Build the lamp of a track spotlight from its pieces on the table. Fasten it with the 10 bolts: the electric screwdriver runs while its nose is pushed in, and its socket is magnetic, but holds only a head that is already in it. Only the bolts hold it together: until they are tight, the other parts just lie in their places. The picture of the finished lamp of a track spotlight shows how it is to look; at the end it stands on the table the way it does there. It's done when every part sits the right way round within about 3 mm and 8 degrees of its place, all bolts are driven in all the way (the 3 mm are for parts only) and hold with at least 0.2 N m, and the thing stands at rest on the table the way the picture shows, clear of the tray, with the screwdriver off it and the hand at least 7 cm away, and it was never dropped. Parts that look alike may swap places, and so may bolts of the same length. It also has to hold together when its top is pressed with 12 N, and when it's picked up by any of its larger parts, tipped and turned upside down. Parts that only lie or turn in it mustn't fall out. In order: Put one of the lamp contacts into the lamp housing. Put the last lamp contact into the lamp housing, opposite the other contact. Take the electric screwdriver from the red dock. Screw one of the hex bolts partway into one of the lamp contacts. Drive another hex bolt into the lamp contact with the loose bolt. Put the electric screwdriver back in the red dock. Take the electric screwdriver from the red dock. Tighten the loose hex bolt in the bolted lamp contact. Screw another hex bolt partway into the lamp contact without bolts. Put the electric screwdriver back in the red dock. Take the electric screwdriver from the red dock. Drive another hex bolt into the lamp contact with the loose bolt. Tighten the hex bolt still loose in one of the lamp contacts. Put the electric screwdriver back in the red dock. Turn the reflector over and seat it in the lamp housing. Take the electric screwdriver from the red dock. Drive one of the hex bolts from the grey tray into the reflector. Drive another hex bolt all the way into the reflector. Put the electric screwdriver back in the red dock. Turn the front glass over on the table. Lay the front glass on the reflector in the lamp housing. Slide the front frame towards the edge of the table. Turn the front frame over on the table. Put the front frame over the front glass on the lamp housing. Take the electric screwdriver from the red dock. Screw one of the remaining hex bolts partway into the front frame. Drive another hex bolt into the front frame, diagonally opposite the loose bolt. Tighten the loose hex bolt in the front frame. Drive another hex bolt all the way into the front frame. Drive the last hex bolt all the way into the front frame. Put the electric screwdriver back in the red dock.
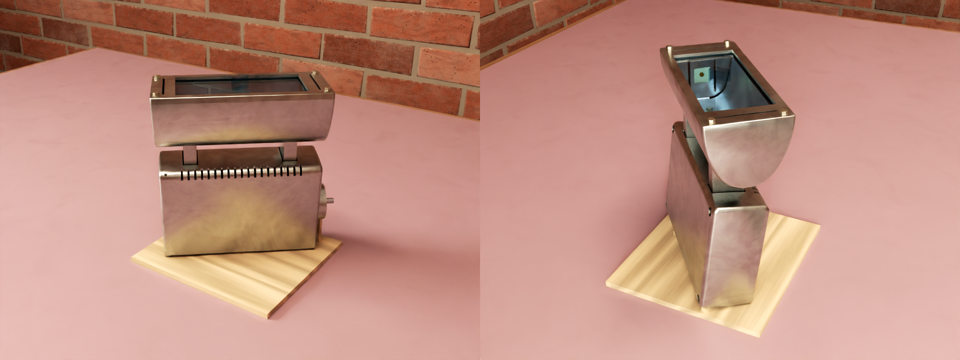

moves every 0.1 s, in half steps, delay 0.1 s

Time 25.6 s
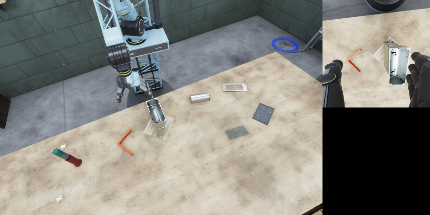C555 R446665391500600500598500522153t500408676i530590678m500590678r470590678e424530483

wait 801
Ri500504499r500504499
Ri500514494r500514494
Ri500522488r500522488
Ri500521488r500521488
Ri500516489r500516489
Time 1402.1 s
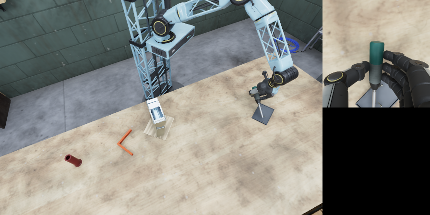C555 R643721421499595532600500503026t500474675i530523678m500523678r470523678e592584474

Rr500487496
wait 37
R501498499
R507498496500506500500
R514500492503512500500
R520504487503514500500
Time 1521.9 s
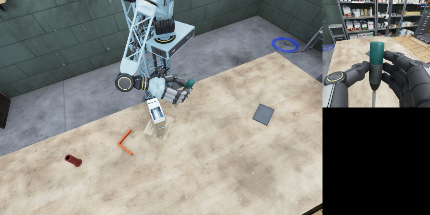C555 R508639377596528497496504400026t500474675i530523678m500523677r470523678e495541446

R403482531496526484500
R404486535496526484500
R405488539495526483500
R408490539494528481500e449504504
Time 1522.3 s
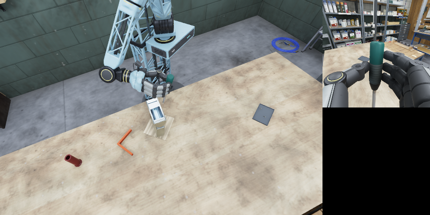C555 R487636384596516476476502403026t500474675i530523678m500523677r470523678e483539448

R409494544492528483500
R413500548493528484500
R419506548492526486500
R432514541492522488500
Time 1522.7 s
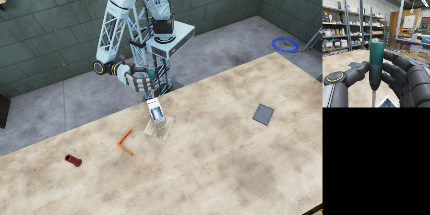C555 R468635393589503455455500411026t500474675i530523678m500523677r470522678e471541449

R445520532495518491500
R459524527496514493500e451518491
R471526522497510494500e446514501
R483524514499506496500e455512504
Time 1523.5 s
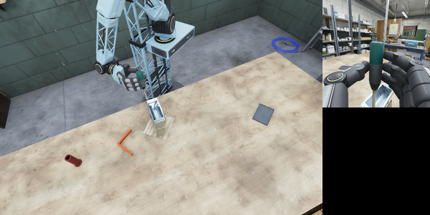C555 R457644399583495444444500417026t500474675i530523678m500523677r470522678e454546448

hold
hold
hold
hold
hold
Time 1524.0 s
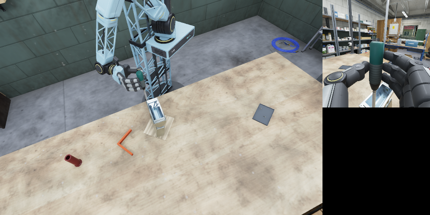C555 R457644399583495445444500417026t500474675i530523678m500523677r470523678e454546449

hold
hold
hold
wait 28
R499502501e488500505
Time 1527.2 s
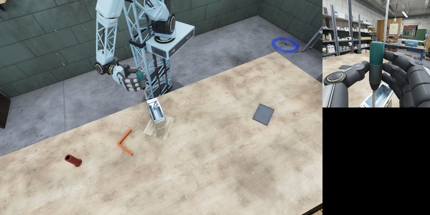C555 R457644399583495444444500417026t500474675i530523678m500523677r470523678e454546448

R499504501e480498511
R499504501e480500511
R499504501
R501502501500500500500
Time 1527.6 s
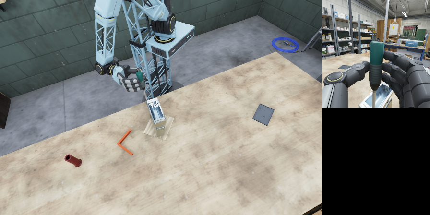C555 R457645400583495445444500417026t500474675i530523678m500523677r470523678e451546450

hold
hold
R500498500
hold
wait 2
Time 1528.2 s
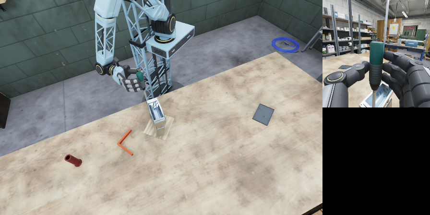C555 R457645400583495445444500417026t500474675i530523678m500523677r470523678e451546450

hold
hold
hold
hold
Rm500489497
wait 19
Re493498507
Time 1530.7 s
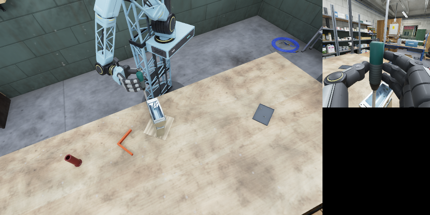C555 R457645400583495445444500417026t500474675i530523678m500523678r470523678e451546450

hold
R499500501e485498514
R500502503e482498516
R500502503e482498516
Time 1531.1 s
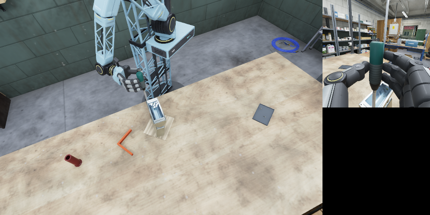C555 R457646400583495445445501417026t500474675i530523678m500523678r470523678e448545453

Re485498514
R500500500e485498514
R500502500e484498512
R500502500e484498512
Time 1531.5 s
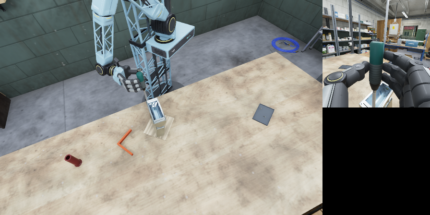C555 R457646400583495445444500417026t500474675i530523678m500523678r470523678e444545455

R500502500e484500512
R500504500e484500512
R500504500e484500512
R500504503
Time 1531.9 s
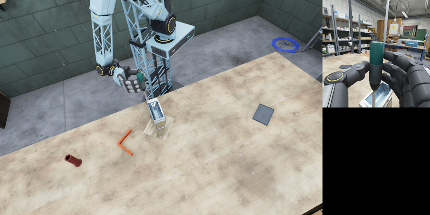C555 R457647400583495445445500417026t500474675i530523678m500523678r470523678e441545458

R500502503
R500502500
R501502499
hold
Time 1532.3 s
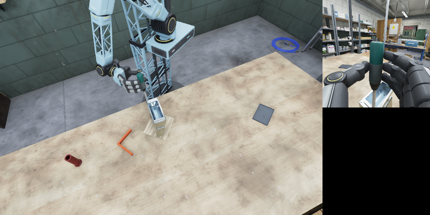C555 R457648400583495445444500417026t500474675i530523678m500523678r470523678e440545458

R500498500
hold
hold
hold
hold
hold
hold
hold
Rm500488496
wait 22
R500500500
R500502500
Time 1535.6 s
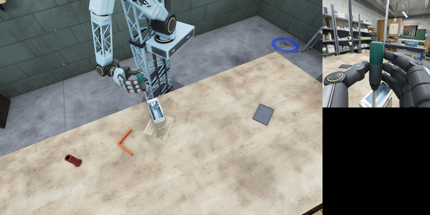C555 R457648400583495445444500417026t500474675i530523678m500523678r470523678e440545458

R500506500
R500508500
R500508500
hold
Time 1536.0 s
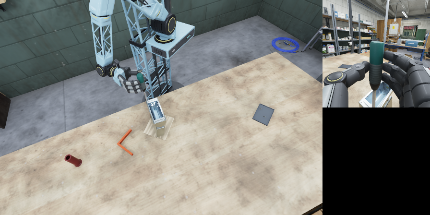C555 R457649400583495445444500417026t500474675i530523678m500523678r470523678e440546457

R501506501
hold
R500504500
hold
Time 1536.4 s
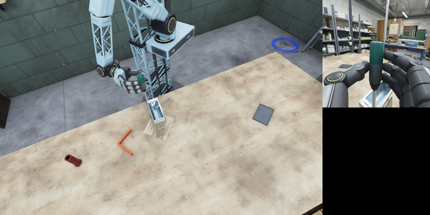C555 R457649400583494445444500417026t500474675i530523678m500523678r470523678e440546457

hold
hold
hold
hold
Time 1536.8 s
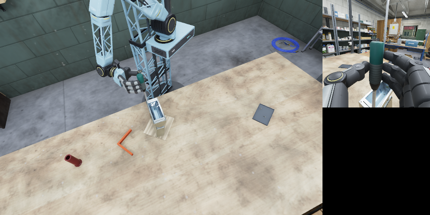C555 R457649400583495445444500417026t500474675i530523678m500523678r470523678e440546457

hold
R500506500
hold
R500504500
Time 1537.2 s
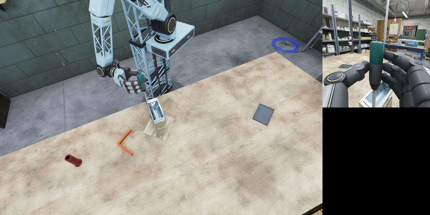C555 R457649400583494445445500417026t500474675i530523678m500523678r470523678e439546457

hold
hold
hold
hold
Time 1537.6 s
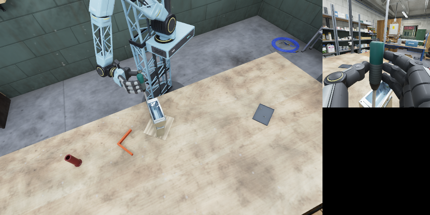C555 R457649400583495445445500417026t500474675i530523678m500523678r470523678e440546457

hold
hold
hold
R500506500
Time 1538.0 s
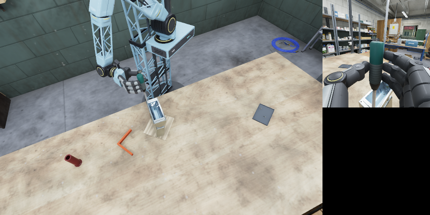C555 R457649400583495445445500417026t500474675i530523678m500523678r470523678e440546457

hold
R500504500
hold
hold
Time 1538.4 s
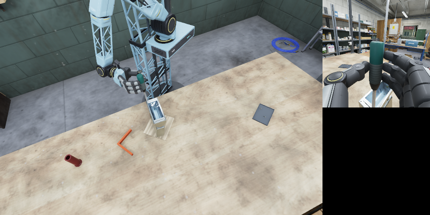C555 R457649400583494445445500417026t500474675i530523678m500523678r470523678e439546457

hold
hold
R501506501
hold
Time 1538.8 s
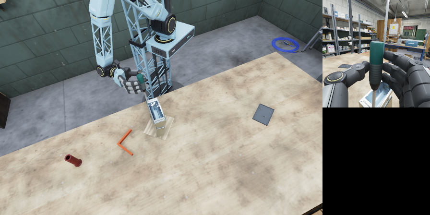C555 R457649400583495445445500417026t500474675i530523678m500523678r470523678e439546457

R500504500
hold
hold
hold
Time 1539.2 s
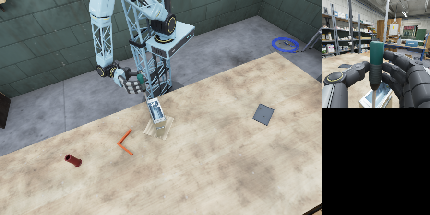C555 R457649400583495445445500417026t500474675i530523678m500523678r470523678e439546457

hold
R500506500
hold
R500504500
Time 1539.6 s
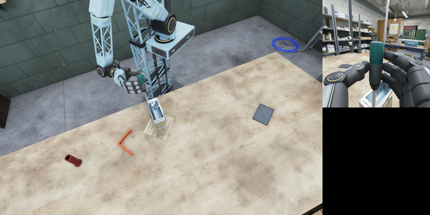C555 R457650400583495445445500417026t500474675i530523678m500523678r470523678e439547457

hold
hold
hold
R500506500
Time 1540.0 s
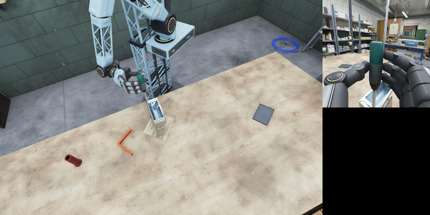C555 R457650400583495445445500417026t500474675i530523678m500523678r470523678e439547457

hold
R500504500
hold
hold
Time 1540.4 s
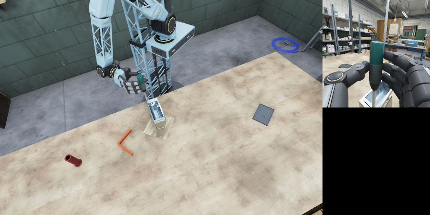C555 R457650400583494445445500417026t500474675i530523678m500523678r470523678e439547457

hold
R500506500
R500506500t500521492i500484494m500486495r500485494
R500504500i500485495
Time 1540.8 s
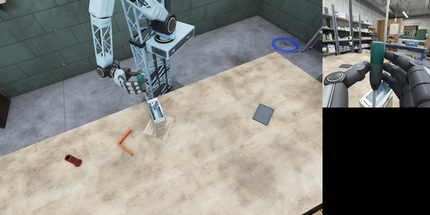C555 R457650400583494445445500417026t500475675i530524678m500524678r470523678e439547456

Ri500486495r500486495
hold
hold
R500506500
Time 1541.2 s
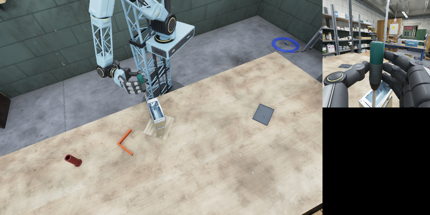C555 R457650400583494445445500417026t500475675i530524678m500523678r470523678e439547456

hold
R500504500
hold
hold
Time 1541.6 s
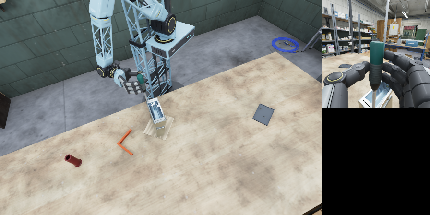C555 R457650400583494445445500417026t500475675i530524678m500523678r470523678e439547456

R501506501
hold
R500504500
hold
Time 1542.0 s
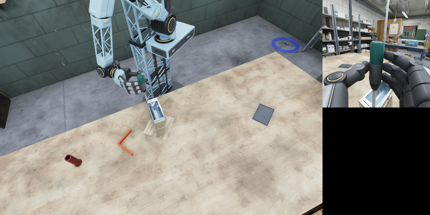C555 R457650400583494445445500417026t500475675i530524678m500523678r470523678e439547456

hold
R500506500
hold
hold
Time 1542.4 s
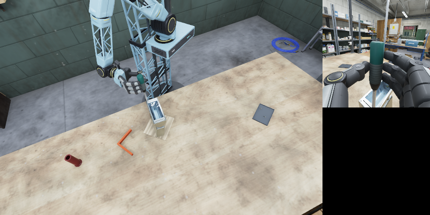C555 R457650400583494445445500417026t500475675i530524678m500523678r470523678e439547456

hold
Re452496545
hold
hold
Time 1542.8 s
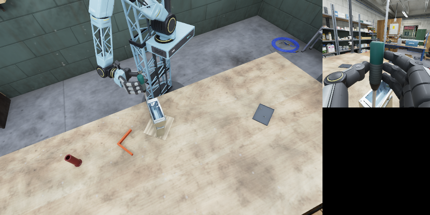C555 R457650399583494445445500417026t500475675i530524678m500523678r470523678e434546461

hold
hold
hold
hold
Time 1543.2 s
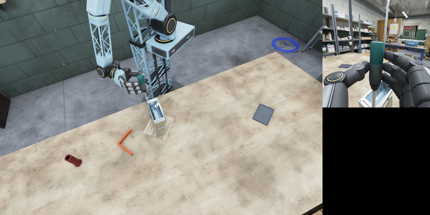C555 R457650400583494445445500417026t500475675i530523678m500523678r470523678e433546462

hold
hold
R500502503
R501500501
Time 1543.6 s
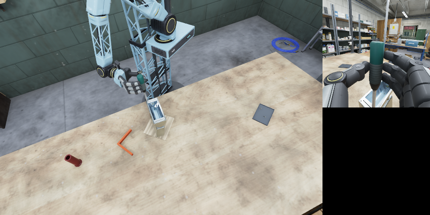C555 R457650400583494445445500417026t500475675i530523678m500523678r470523678e433546462

R500494500
R500490500
R501482499
R504472493
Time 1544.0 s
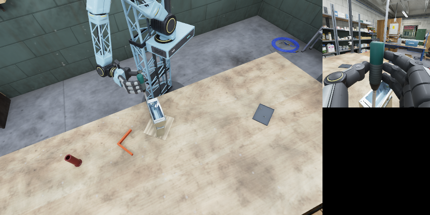C555 R457649400583495445445501417026t500475675i530523678m500523678r470523678e435544464

R515474484
R524484470
R533490459
R538494453
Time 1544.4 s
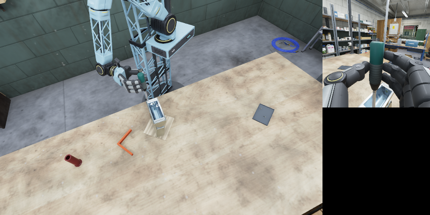C555 R460644395583495445445500417026t500474675i530523678m500523678r470523678e439542463

R540498449
R541500448
R540500449
R540500449
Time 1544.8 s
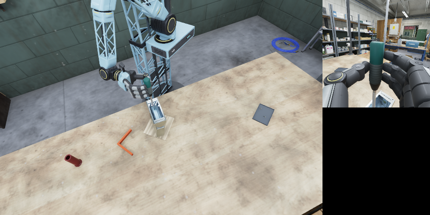C555 R469644383583495445445501417026t500474675i530523678m500523678r470523678e443543459

R540500449
R540500449
R538500453
R538500456
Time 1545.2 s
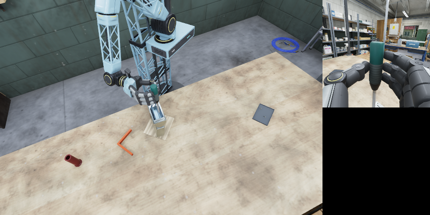C555 R478644372583495445445500416026t500474675i530523678m500523678r470523678e447544454

R530498464
R519498474500502500500
R510498488
hold
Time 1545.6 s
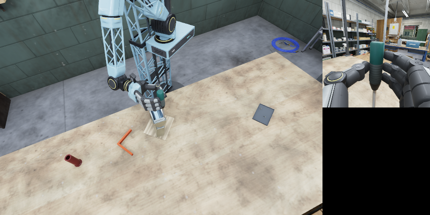C555 R484644365583495445445501417026t500474675i530523678m500523678r470523678e449545452

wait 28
Ri500486495
hold
hold
Rt500522492
hold
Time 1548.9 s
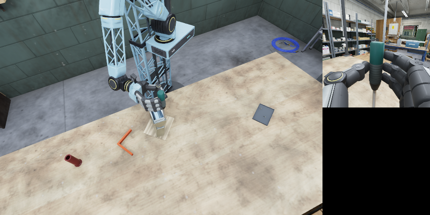C555 R484644365583495444444500417026t500474675i530523678m500523678r470523678e449545452

R500500500
R499502501
R499504501
R499508501
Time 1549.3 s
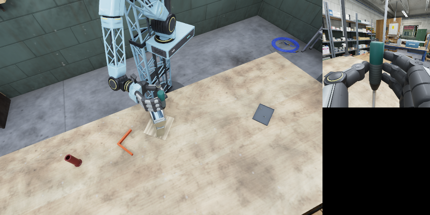C555 R484645365583495444444500417026t500474675i530523678m500523678r470523678e449545452

R499508501499500501500
R499508501
R501508501
R501508501
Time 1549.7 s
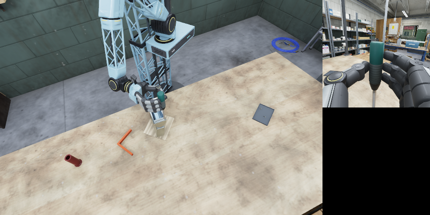C555 R483647365583495444444500417026t500474675i530523678m500523678r470523678e448547450

R500506500
R500504500
R500504500
R500504500
